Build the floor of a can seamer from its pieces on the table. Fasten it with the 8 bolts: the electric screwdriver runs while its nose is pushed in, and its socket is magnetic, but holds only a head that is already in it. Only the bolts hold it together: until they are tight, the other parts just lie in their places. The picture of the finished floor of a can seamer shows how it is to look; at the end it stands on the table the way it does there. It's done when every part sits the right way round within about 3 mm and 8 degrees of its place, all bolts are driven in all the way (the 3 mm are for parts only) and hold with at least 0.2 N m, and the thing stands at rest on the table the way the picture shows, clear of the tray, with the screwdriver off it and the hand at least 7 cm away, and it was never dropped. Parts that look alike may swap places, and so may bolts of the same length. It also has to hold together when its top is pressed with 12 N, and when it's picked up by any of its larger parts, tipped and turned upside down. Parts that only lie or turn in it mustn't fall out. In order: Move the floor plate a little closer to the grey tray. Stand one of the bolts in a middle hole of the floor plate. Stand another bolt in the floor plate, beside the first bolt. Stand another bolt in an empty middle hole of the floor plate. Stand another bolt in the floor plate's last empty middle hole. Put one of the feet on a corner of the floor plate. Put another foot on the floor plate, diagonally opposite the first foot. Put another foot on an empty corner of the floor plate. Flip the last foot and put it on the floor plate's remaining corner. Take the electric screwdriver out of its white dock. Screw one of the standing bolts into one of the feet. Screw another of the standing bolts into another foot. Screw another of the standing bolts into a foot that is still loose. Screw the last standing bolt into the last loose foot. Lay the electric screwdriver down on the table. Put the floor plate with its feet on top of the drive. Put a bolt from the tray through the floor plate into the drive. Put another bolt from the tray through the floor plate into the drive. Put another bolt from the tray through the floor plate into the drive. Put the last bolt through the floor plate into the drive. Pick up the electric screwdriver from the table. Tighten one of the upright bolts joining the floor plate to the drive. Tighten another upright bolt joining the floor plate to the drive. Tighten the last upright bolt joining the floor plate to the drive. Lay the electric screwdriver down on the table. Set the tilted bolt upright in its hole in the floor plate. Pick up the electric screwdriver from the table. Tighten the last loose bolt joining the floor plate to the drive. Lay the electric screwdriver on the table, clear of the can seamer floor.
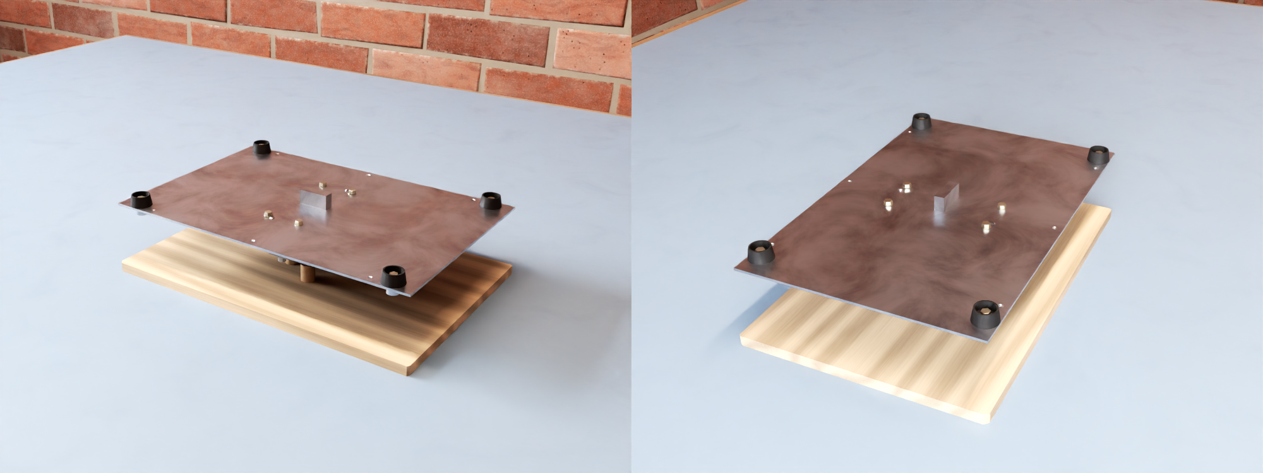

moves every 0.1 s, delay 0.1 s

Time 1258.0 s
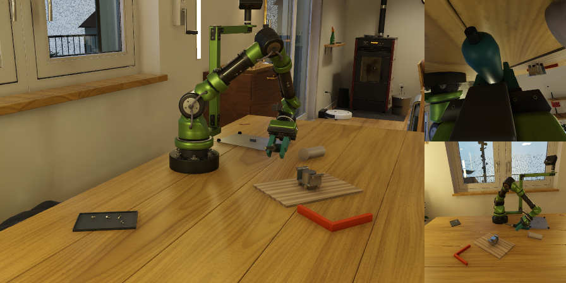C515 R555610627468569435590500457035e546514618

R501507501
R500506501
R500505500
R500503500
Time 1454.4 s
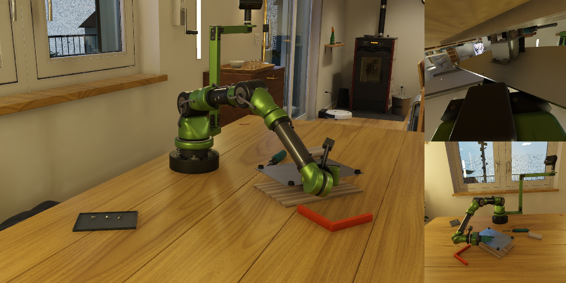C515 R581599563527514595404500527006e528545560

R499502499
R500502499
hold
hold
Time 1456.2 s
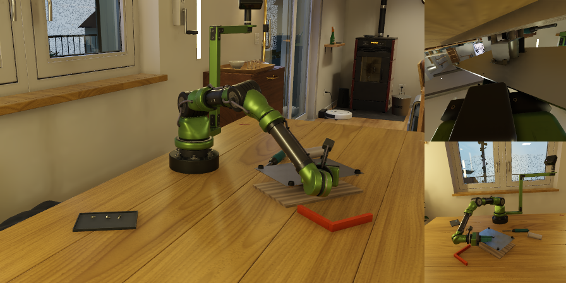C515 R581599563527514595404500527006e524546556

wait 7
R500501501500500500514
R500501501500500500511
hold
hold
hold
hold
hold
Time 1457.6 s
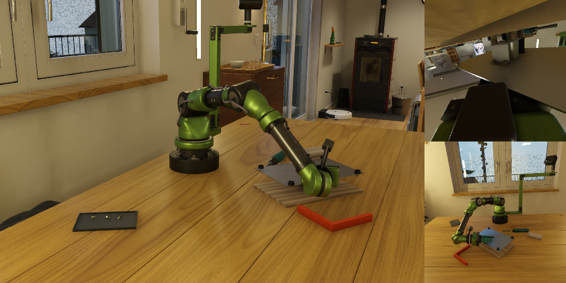C515 R581599563527514595404500527017e524546556

hold
hold
hold
hold
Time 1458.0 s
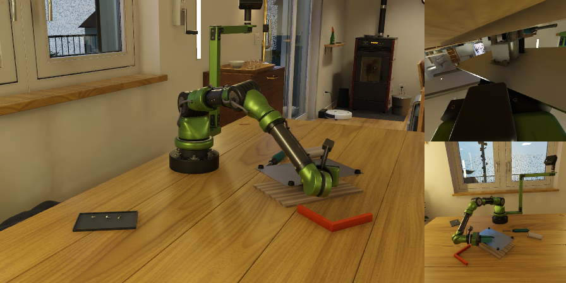C515 R581599563527514595404500527017e524546556

hold
hold
hold
hold
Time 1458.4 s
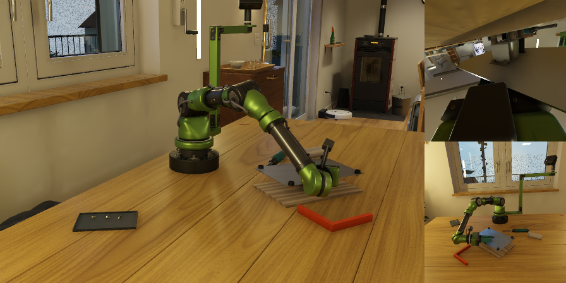C515 R581599563527514595404500527017e524546557

hold
hold
hold
hold
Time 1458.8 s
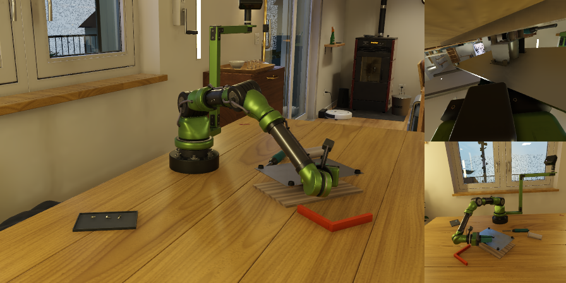C515 R581599563527514595404500527017e524546557

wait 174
R499497500
R498490500500501499500
R497482501500501498511
R494474504500502497500
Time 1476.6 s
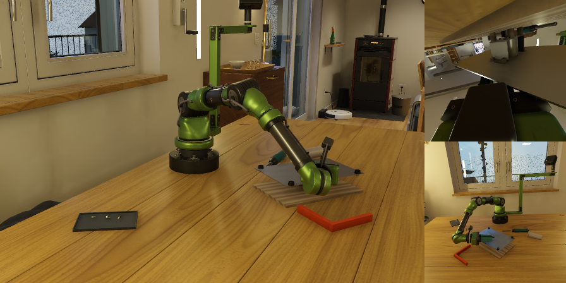C515 R581597563528514595404501528017e523544557

R488469506499503495500
R478469506496505492500
R469474504492507489500
R463482500490508489500
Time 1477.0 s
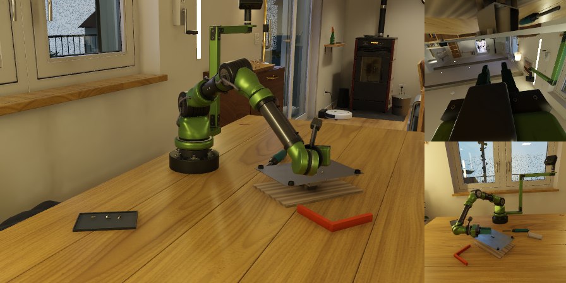C515 R575584566534514593406509533028e516529560

R459490495488508491500
R457495492487508492500
R456498491487508492500
R454499491487508492500e479478517
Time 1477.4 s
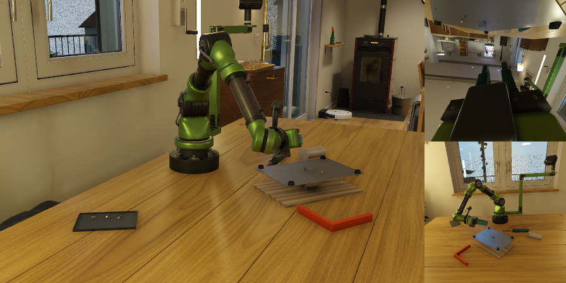C515 R557579564549524584414529541028e502512566

R452499492487508493500e488479520
R452499492487508494500e492483518
R452501490487508495500e493488514
R452503490487508496500e495492510
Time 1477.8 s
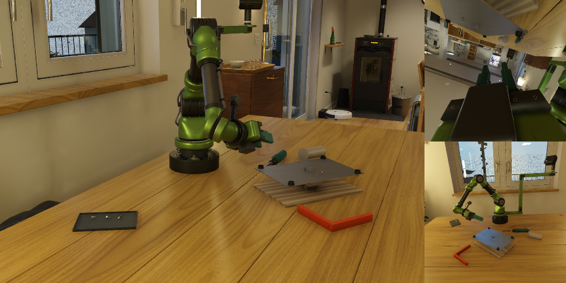C515 R537578560562533571424547545028e495503574

R452504490487507498500e496495506
R453506489487506499500e494498502
R452509489488506501500e495501498
R451510488489506503500e497504495
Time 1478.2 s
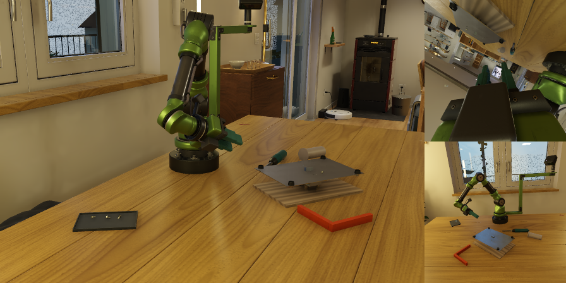C515 R516580556572543555432559542028e492501577

R452510486489506504500e498506492
R452512485489505507500e498509489
R452514484490505509500e498511487
R452514481491504511500e498513485
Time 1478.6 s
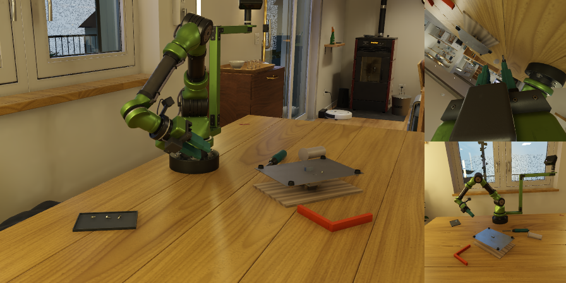C515 R494585550573556539432562538028e491503574

R452513480491504512500e500515484
R453513479492503514500
R454513479493502516500
R455512479493502517500
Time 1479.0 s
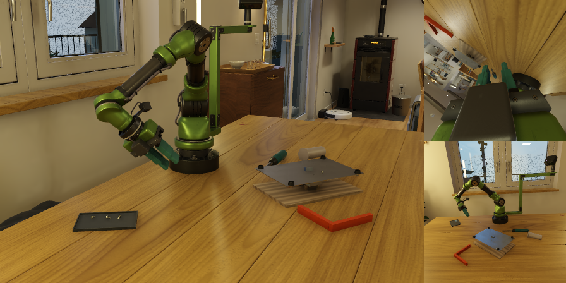C515 R473590541564572527423554535028e490509567

R457511479493502518500e501513488
R460510480495501518500
R465510481496501518500
R472510480497500518500
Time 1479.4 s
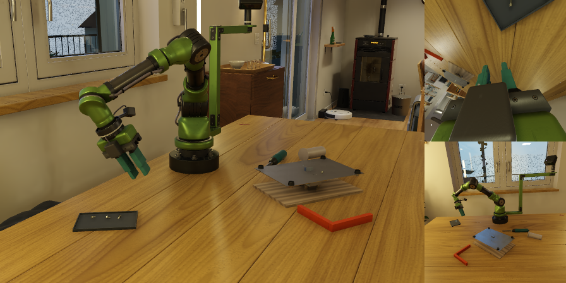C515 R454595532543588518413536532028e489515562

R480512478499499518500
R488515477501499516500
R496516477501499513500
R501516479502499510500
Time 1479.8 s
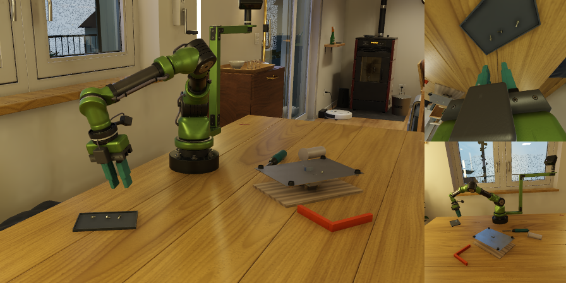C515 R445600523520597517406514531028e493522557

R503515484502499508500
R503514489501500505500
R502510494500500503500
R501505498
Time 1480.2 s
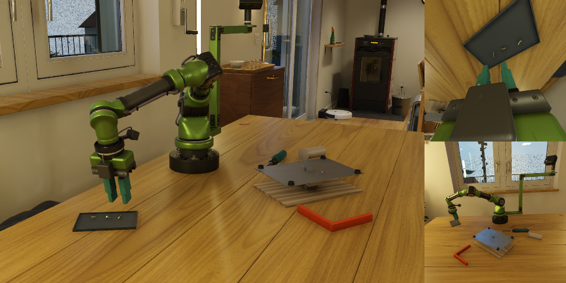C515 R445607516508598520405501530028e497529554

hold
hold
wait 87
R500503501501500500482
R500507502
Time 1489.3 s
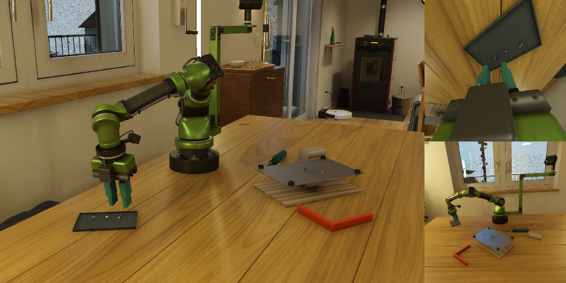C515 R445608516506598520405500530028e498530553

R500510502
R500510503
R501509503500501500500
R501508502
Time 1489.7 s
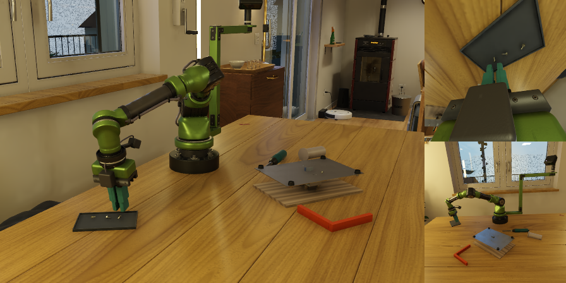C515 R445612517506598520405500530010e498531553

R500507502
R500506502
R500505501
R500503500
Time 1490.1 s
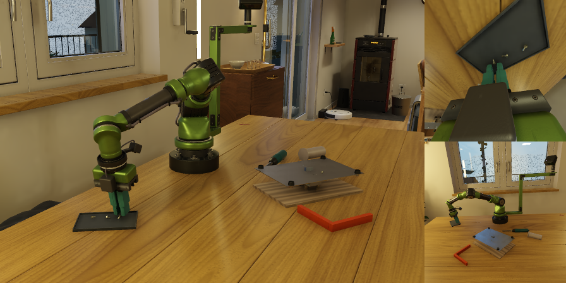C515 R446615518507598520405500531010e499532552

hold
R500501499
R500501499500500500490
hold
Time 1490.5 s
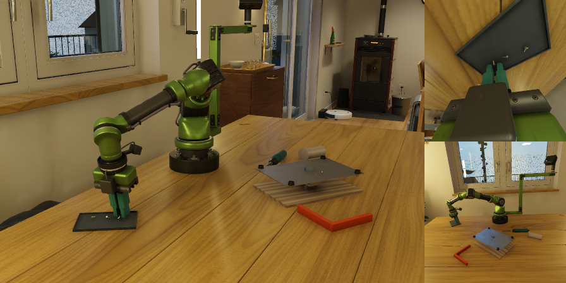C515 R446616517506598520405500531010e499533552

hold
hold
hold
hold
